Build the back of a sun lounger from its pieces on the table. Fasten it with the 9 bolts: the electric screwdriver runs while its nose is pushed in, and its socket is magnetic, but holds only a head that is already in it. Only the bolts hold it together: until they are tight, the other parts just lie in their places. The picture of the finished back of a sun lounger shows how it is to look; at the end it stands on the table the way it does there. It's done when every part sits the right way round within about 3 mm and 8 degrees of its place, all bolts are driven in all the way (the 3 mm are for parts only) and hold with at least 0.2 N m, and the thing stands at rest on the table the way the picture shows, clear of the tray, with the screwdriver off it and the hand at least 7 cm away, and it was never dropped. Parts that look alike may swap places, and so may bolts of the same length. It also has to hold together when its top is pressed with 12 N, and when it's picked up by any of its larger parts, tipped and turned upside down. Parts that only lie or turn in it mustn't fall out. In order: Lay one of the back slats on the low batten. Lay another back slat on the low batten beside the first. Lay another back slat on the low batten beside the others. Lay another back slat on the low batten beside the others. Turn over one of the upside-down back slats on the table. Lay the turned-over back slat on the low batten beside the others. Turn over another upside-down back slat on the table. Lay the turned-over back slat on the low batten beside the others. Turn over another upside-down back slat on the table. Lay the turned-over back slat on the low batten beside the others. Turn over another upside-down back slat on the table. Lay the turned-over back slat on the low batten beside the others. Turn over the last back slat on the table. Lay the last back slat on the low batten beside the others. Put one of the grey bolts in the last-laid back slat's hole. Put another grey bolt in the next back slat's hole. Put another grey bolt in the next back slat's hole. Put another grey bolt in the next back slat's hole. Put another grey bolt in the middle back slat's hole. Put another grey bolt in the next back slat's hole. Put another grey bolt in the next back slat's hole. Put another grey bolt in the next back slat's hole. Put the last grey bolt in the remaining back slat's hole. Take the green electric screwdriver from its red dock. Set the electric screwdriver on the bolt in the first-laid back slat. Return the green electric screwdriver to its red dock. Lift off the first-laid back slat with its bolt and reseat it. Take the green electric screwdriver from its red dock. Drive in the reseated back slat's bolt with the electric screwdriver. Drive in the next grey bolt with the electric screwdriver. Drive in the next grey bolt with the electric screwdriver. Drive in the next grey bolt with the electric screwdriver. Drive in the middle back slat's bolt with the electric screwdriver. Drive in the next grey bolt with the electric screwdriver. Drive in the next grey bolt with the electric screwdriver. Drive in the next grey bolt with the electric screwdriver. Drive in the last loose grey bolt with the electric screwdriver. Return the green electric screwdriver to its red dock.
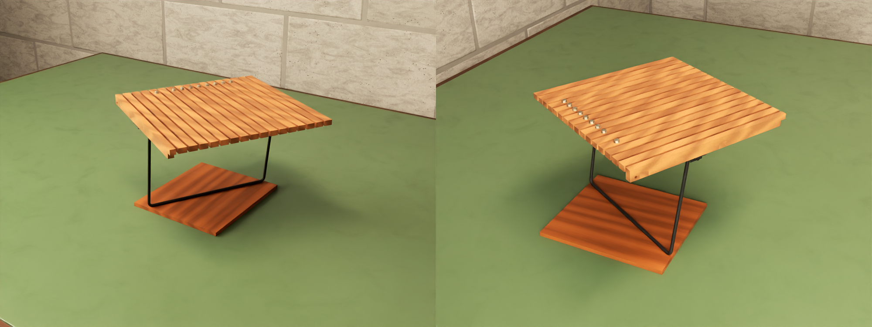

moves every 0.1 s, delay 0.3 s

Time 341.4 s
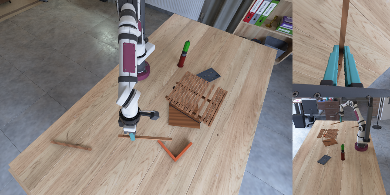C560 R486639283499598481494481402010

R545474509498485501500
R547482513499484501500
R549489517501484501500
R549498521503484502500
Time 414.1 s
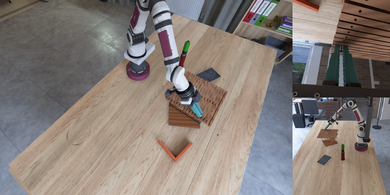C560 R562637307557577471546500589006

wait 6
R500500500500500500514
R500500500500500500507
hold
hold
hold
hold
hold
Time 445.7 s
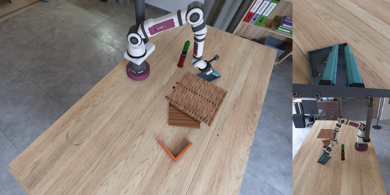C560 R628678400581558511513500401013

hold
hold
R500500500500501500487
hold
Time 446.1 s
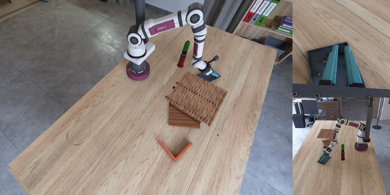C560 R628680400581558511513500401013

hold
hold
hold
hold
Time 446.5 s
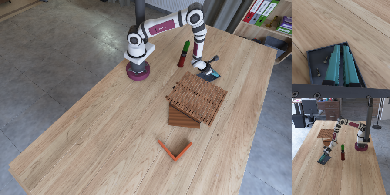C560 R628680400581558510512500401006

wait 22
R500492500499499500500
R500479499499498500500
R501467494494493498500
R502459487487485495500
R499455481481480493500
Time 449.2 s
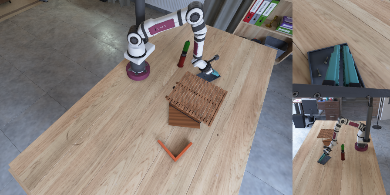C560 R628677400581558510513499401006

R495455477478478492500
R490457475476478493500
R484459474473479494500
R479463472472479495500
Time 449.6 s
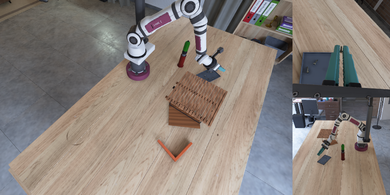C560 R627659394582555517534476409006

R475466469471479497500
R472471468470481498500
R469475467470482499500
R467478465470483501500
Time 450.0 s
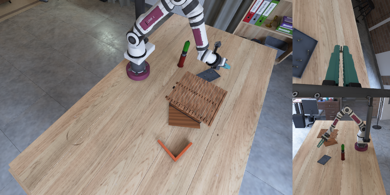C560 R620641382581555521556441442006

R466480466470484503500
R464484465470484504500
R463489463471485506500
R462494461472486509500
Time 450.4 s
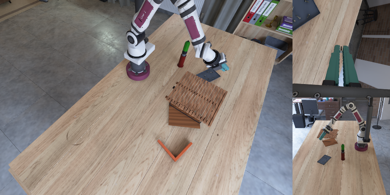C560 R606630367576563515565424489006

R461499461473487510500
R461503460475487512500
R461505459477488513500
R461507459479488514500
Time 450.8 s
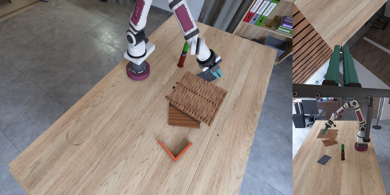C560 R589625351568573502568436536006

R463509459481489515500
R463510458482490516500
R463509458483490516500
R466508463485491514500
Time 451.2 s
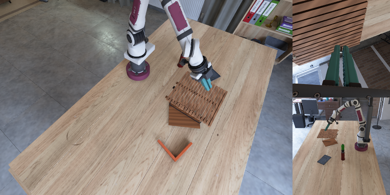C560 R572627333555583488567465566006

R471510470488493512500
R480511480492495509500
R491511491
R497509498
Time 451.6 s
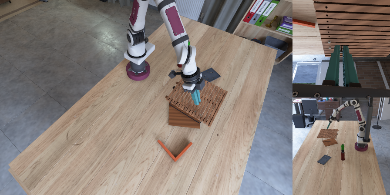C560 R557631317540588475560495580006

R499505500
hold
hold
hold
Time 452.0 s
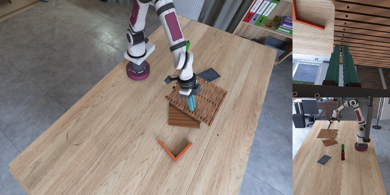C560 R553635313535589472558503582006

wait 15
R500502500
R500503500
R500502501
R500502501
hold
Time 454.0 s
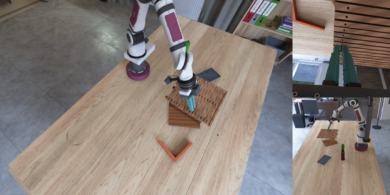C560 R553635313535589472558503582006

R500502500
R500502500
hold
R500501500
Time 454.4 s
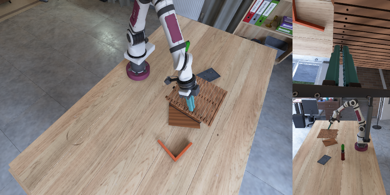C560 R553636313535589472558503582006

hold
R500502500
hold
hold
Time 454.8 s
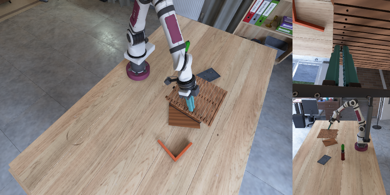C560 R553637313535589472558503582006

hold
R500500500
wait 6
R500500500500500500514
R500500500500500500507
hold
hold
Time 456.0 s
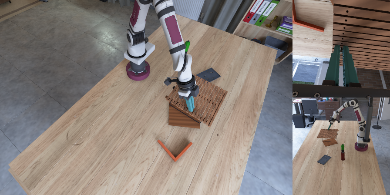C560 R553637313535589472558503582006

hold
hold
hold
hold
